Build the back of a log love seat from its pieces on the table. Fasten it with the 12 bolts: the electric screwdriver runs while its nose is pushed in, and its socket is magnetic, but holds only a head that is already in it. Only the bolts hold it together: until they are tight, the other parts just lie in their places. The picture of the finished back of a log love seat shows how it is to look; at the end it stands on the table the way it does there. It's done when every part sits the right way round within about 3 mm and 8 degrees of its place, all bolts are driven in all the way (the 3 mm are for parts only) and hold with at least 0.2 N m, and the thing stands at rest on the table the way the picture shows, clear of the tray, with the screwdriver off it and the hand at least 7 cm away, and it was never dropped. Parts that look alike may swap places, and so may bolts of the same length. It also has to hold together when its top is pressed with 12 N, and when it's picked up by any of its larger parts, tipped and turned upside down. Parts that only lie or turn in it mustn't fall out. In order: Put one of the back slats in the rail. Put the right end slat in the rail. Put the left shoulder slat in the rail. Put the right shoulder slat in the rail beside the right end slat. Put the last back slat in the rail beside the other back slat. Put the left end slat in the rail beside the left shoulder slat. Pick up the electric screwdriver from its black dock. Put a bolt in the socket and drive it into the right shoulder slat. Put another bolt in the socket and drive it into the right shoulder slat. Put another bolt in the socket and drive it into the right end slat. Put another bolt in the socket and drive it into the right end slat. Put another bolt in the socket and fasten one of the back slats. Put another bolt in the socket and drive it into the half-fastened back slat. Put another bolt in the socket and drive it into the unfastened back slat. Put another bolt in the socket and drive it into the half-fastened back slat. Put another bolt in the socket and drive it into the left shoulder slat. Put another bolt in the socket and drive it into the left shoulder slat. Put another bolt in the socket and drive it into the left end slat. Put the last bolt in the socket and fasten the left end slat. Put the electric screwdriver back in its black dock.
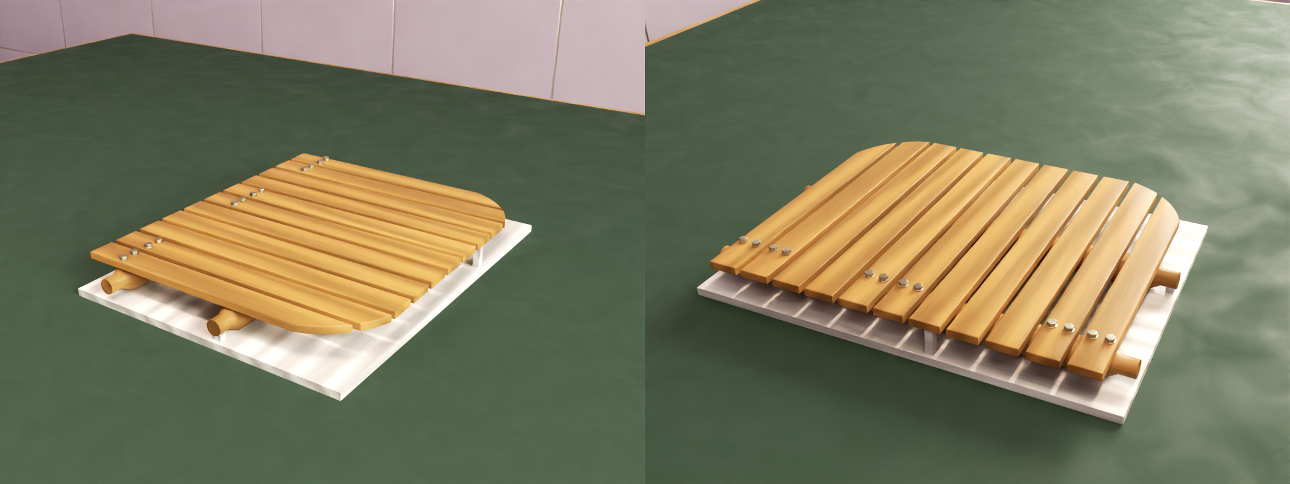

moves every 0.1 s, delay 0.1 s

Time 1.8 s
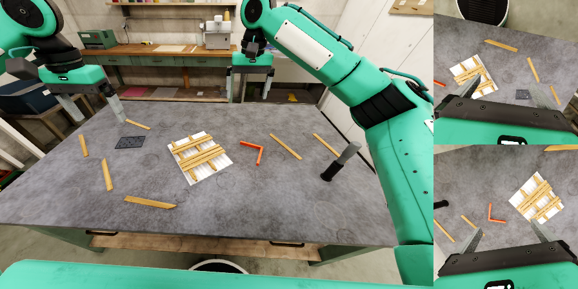C544 R524558369501600500400501504110e596542324 L421558333500600500400500504110e353544285

R501499499 L501499499
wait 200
R504500499500501500460
R511502499501502500460e510495495
R521504500501505501460e522488489
R535506501502510501460e534481481
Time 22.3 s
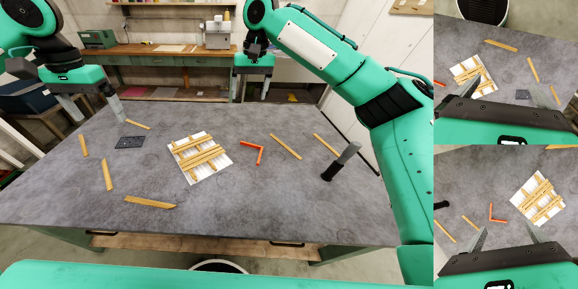C544 R527559369501600500400501506076e598541323 L421558333500600500400500504110e353543285

R545509502503515501471e540478475
R549512503503519502500e540484472
R549512504503521502500
R548512504504523502500
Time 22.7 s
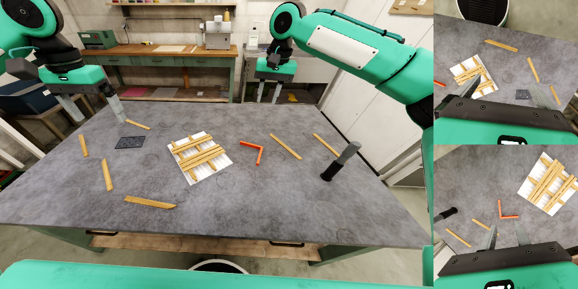C544 R548564371499600505406498533039e618534311 L421558333500600500400500504110e353543285

R547511503504524503500e532509478
R547511503504526504500
R545511504505527504500
R544512504505528504500
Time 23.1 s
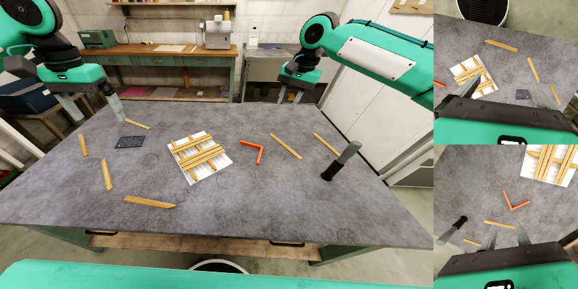C544 R565568373497599511421491561039e628537304 L421557333500600500400500504110e353543285

R544512503504529505500
R544512504504529506500e523510477
R543513504504530507500
R542514503504529507500
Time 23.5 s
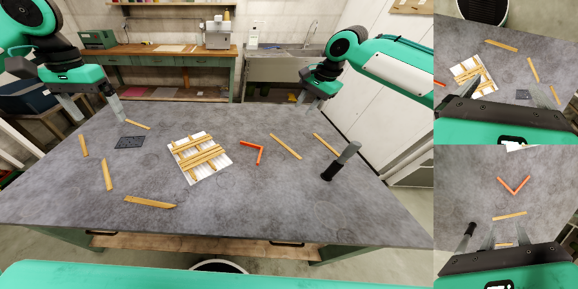C544 R583574375496598518455482587039e639542294 L421558333500600500400500504110e353544285

R542517504504530508500
R540517504504530508500
R540519504504530509500
R539520504504529510500
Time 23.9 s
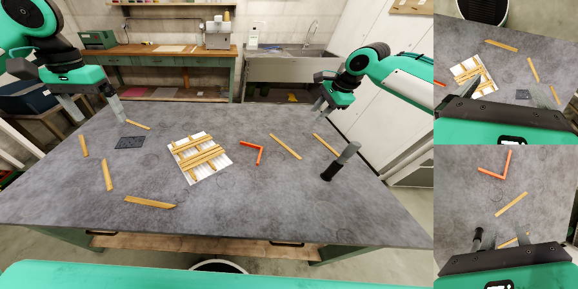C544 R601582378494596526499474597039e647548284 L421558333500600500400500504110e353544285

R537520503504528510500
R538521503503529510500
R538522503503528511500
R539523503503527511500
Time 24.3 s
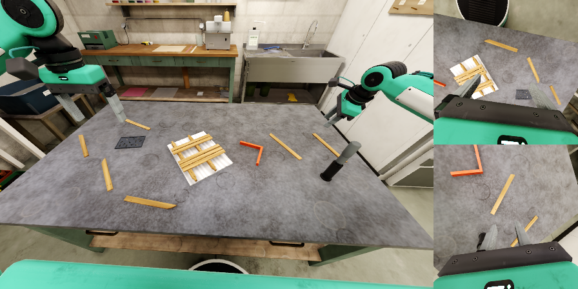C544 R617591380492594533543473586039e653554276 L421558333500600500400500504110e353544285

R538523503503526511500
R538522504503525512500
R539523504503524512500
R540523503503523511500e503506491
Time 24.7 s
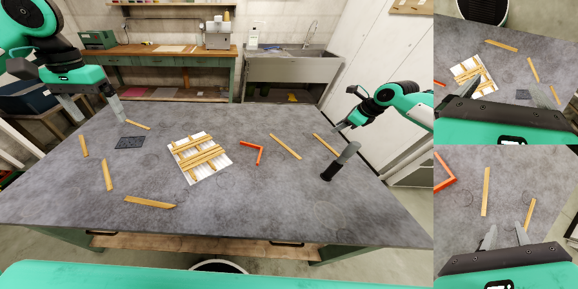C544 R633601382490591540576481562039e656559269 L421558333500600500400500504110e352544285

R541523502502521511500 Le501500501
R540523502502519510500e501506496
R540525502501517509500 Le502503503
R536520502502513507500e499503502
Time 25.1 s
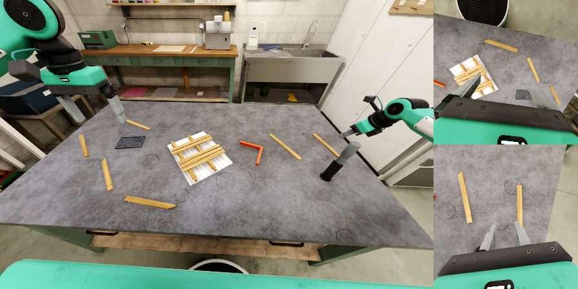C544 R651613383489588546593493536039e658564265 L421559333500600500400500504110e352545285

R530519501501509505500 Le502504502
R520510502501506503500e498501505
R512509500
R505499501501501500500
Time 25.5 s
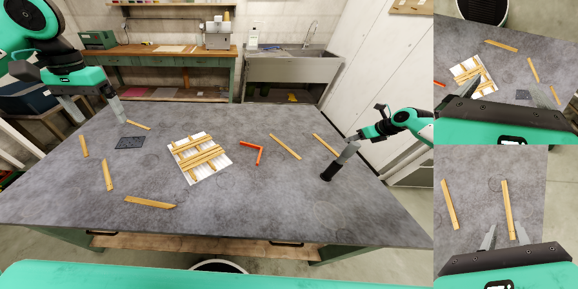C544 R662620385488587548597500524039e657566265 L421559333500600500400500504110e352544285

hold
hold
hold
R499499499
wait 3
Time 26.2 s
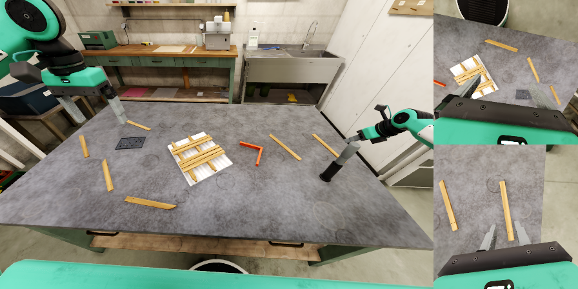C544 R663621385488587548597500524039e657566265 L421559333500600500400500504110e352544285

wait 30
R500501499499500500500
R500507498497500500500
R500517497492500498500
R501526496486500496500
R502532495481500495500
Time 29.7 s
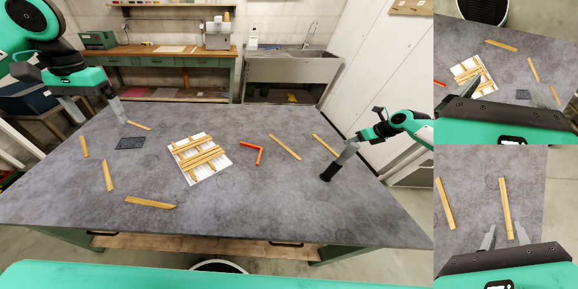C544 R663625384489589543597500524039e656567268 L421559333500600500400500504110e352544285

R502533494478500495500
R502530493478500495500
R501527493481500495500
R500524494485500496500
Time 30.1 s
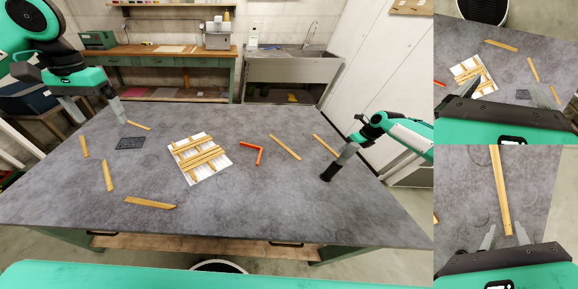C544 R664639382495599516597501524039e649570283 L421559333500600500400500504110e352544285

R500521495491500497500
R500517497495500498500
R500511498
R500506499
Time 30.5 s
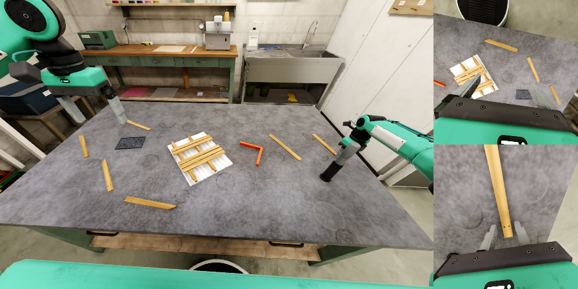C544 R665649380500600499597500524039e641574292 L421559333500600500400500504110e352544284

hold
hold
hold
hold
hold
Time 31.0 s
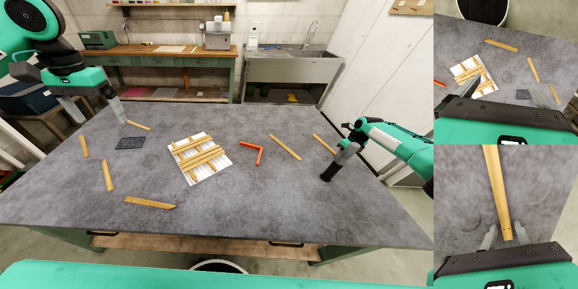C544 R665650381500600500597500524039e641575292 L421559333500600500400500504110e352544284

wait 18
R499499499500500500460
hold
hold
hold
R500494499e498495503
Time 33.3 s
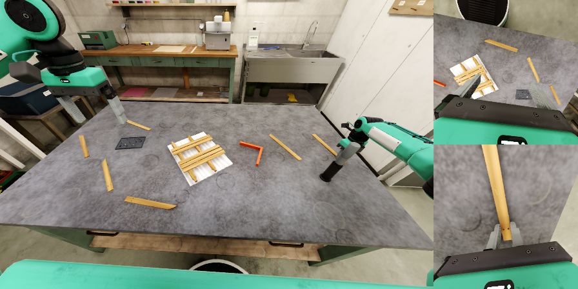C544 R665650381500600499597500524021e641575292 L421559333500600500400500504110e352544285

R500486499
R493476499500496500500
R480471499500488500500
R468474499500481500500
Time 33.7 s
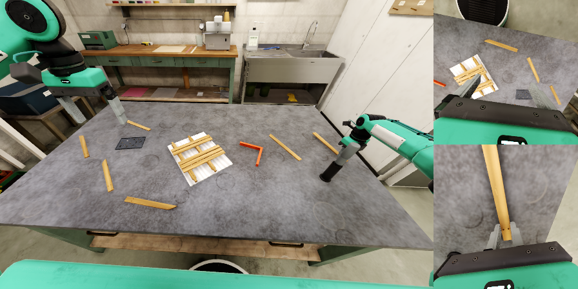C544 R664645381500600500597500526021e642572291 L421559333500600500400500504110e352544284

R458482499500475501500
R453490499500471501500
R453493500500468501500e499495503
R454494501500466501500
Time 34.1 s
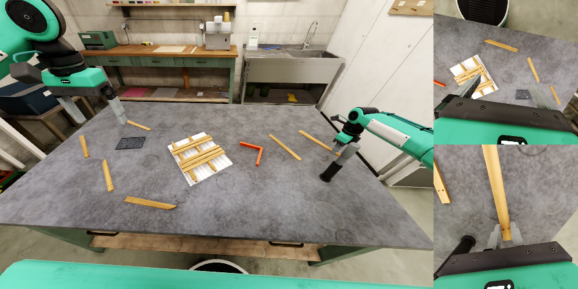C544 R648638380500600500582500557021e645568288 L421559333500600500400500504110e352544285

R456494500500465501500
R458495499500464501500
R460496499500463501500
R460496499500462501500e493498510
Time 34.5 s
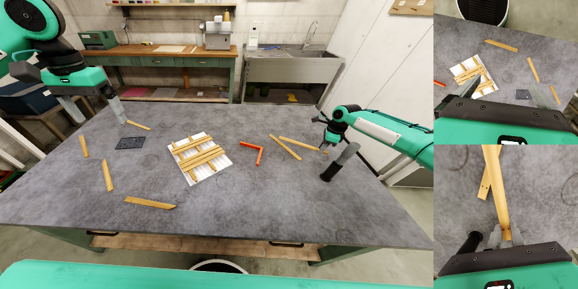C544 R630636381499600499543501590021e645567289 L421559333500600500400500504110e352544285

R460496498500461501500
R460496498500460501500
R461497498500460501500
R461496499500459501500e490499513
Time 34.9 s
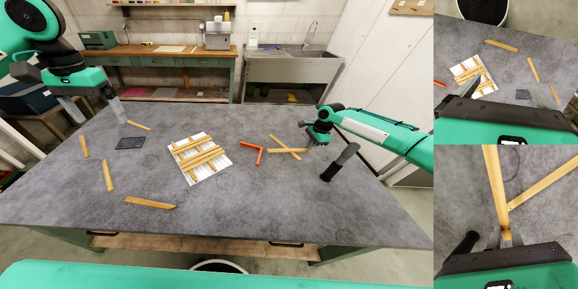C544 R613634380499600499487501599021e642566292 L421559333500600500400500504110e352544285

R463496499500459501500 Le501500502
R463495500501459502500
R462494500501459502500
R464497499501459501500
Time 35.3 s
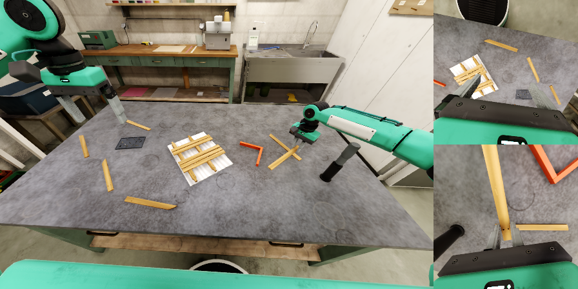C544 R597633380498600499433500574021e638565297 L421559333500600500400500504110e352544284

R464496500501459501500
R464496500501459502500
R463496500501458502500
R463496499501458501500
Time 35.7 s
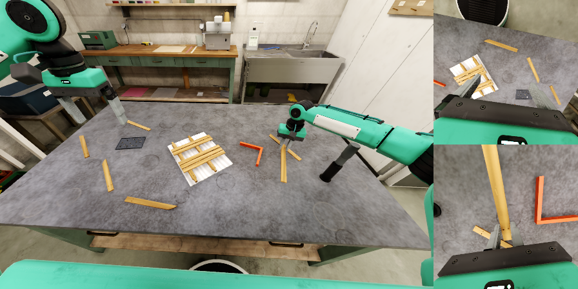C544 R581632380497600498403498523021e633566303 L421560333500600500400500504110e352544284

R464496499501459501500e482499517
R463496499501459501500 Le501500501
R463496500501459502500
R463495500502460502500
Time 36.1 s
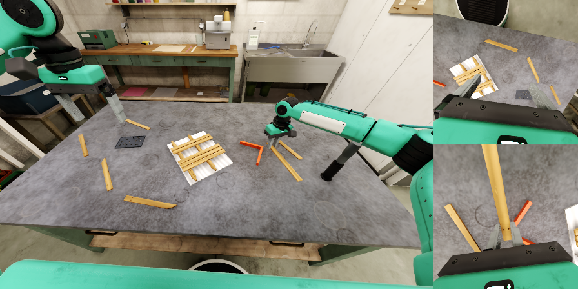C544 R565629380497600497408496462021e626564309 L421558333500600500400500504110e353543285

R463498498502460502500
R461496499502461502500
R460497499502462501500
R459497499502462501500
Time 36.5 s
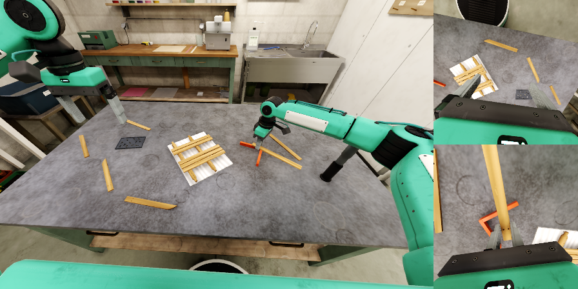C544 R549629380495600497444495417021e618566315 L421559333500600500400500504110e352544284

R459497499502462502500e471500516
R457496499502463502500
R456495499502466502500
R455495499502467501500
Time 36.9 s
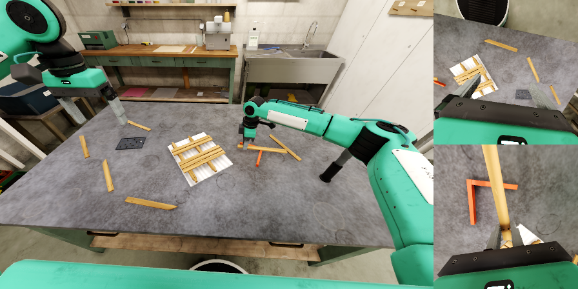C544 R532629380495600497497497400021e606567322 L421560333500600500400500504110e352544284

R455493500502469501500
R457493499502473502500e464497513
R462494498501479502500
R471496498501485501500
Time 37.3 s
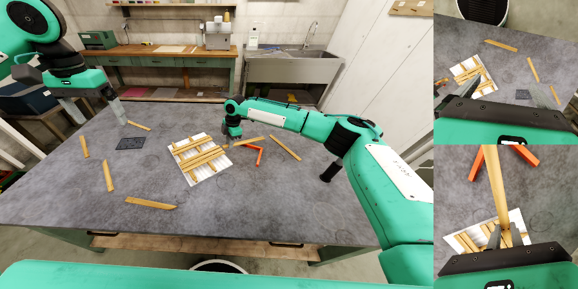C544 R512627379495600496541499409021e591566327 L421560333500600500400500504110e353544284

R479498499501490501500
R488499499501495500500
hold
R500499499
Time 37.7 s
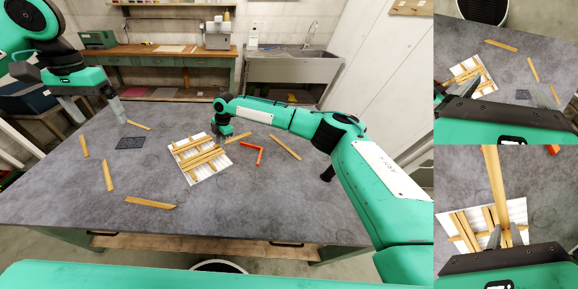C544 R503625379494600496555500416021e583566329 L421559333500600500400500504110e353544284

hold
hold
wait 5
R501499499500499500500
hold
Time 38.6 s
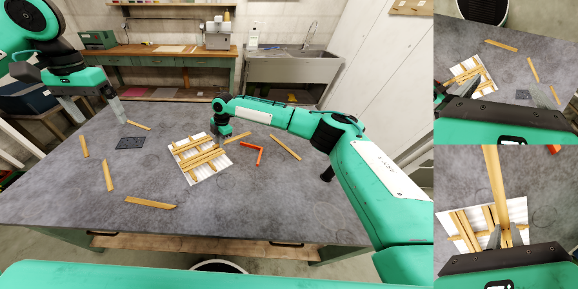C544 R502625379495600497555500417021e583566329 L421559333500600500400500504110e353544284

hold
hold
B500502500
B499510500
B499523500
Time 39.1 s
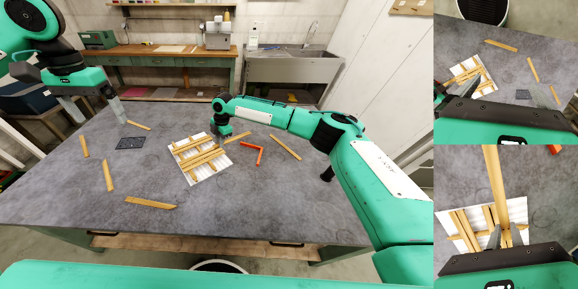C544 R502625379494600496556500417021e583566329 L421559333500600500400500504110e353544284

B498537500
B497549500
B497558500
B497561500
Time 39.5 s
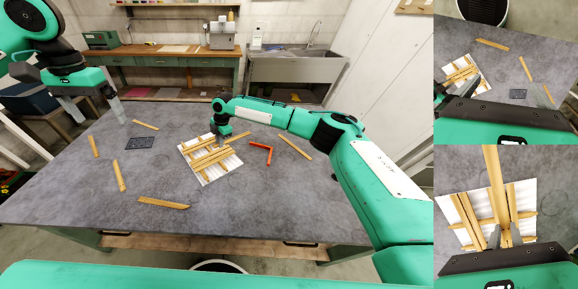C544 R502626379494600496556500417021e585566329 L421559333500600500400500504110e355544284

B496560501
B496557501
B497548500
B498537500
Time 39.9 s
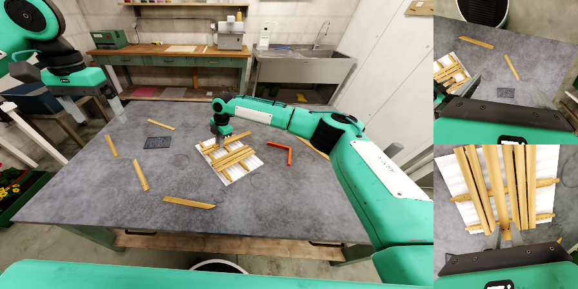C544 R503625379495600496556500417021e586566329 L421559333500600500400500504110e356544284

B499522500
hold
hold
hold
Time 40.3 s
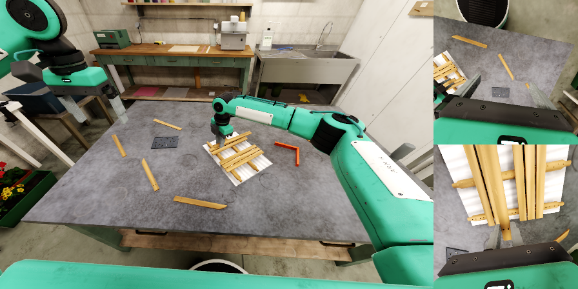C544 R503625379495600496556500417021e584566329 L422559333500600500400500504110e354543285

hold
hold
hold
hold
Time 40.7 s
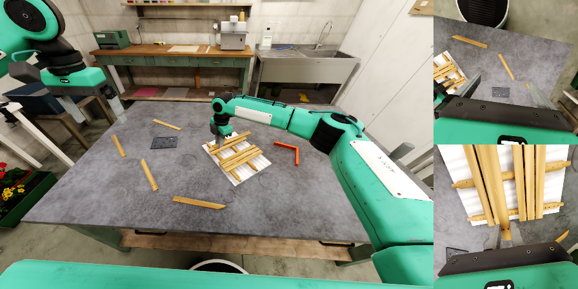C544 R502625379495600496556500417021e583566329 L421559333500600500400500504110e353544284

hold
hold
hold
hold
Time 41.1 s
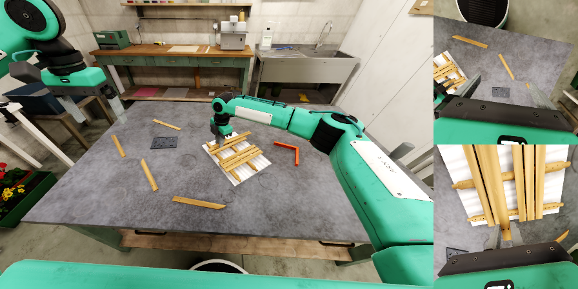C544 R502625379495600496556500417021e583566329 L421559333500600500400500504110e353544284

hold
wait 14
R500504499
R500511499
R500520499
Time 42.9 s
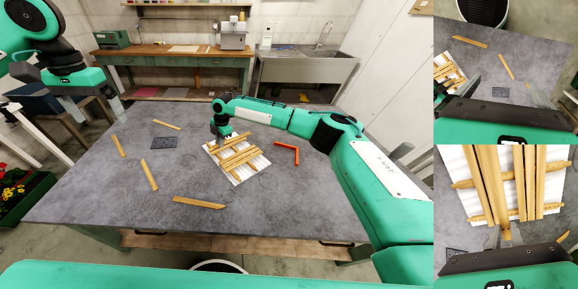C544 R502627379495600496556500417021e583566329 L421559333500600500400500504110e353544284

R500526500
R500523499
R501516498
R501507499501501501500
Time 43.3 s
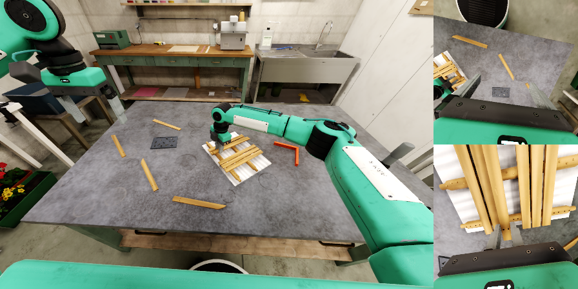C544 R502637379495600496556500417021e582572329 L421559333500600500400500504110e353544284

hold
R501499499500500500500
hold
hold
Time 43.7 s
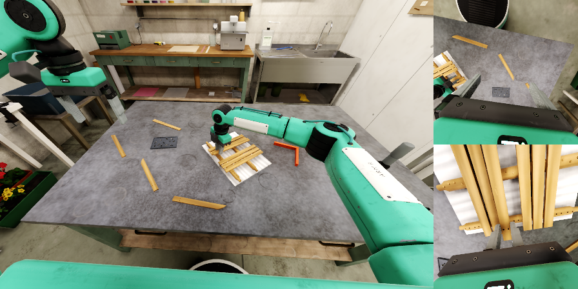C544 R502638379494600497555500417021e582573329 L421559333500600500400500504110e353544284

hold
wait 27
R501501499
R502504499
R502505499
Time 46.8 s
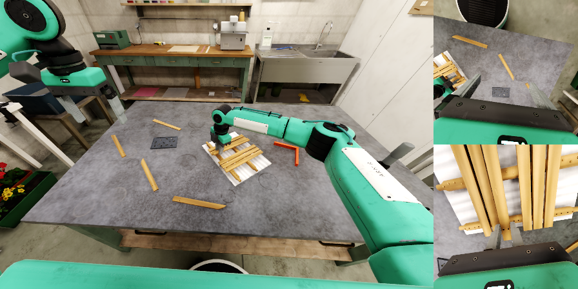C544 R502638379494600497555500417021e582573329 L421559333500600500400500504110e353544284

R501505499
R501505499
R501504499
R501502499
